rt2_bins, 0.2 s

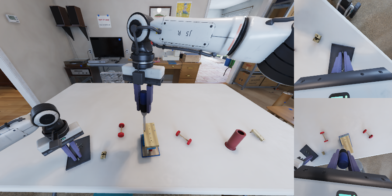R 468 12 249, 0 0 -100, -35 -94 0, 30. L 399 330 19, 0 0 -100, -73 69 0, 9. Base. Camera 159 0 496, 84 0 -54, 0 -100 0

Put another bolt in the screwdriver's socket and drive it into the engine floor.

0 128 128 126 128 128 128 255 128 128 125 128 128 128 236 128 128 128
